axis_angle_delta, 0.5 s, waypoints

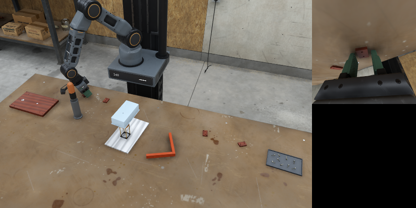R 347 -162 18, -30 23 -93, -60 -80 0, 36. Base. Camera 1387 611 979, -72 -24 -65, -32 95 0

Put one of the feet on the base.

position: 0.0 0.0 0.0; gripper: 0.0
base: 0.0 0.0 0.0
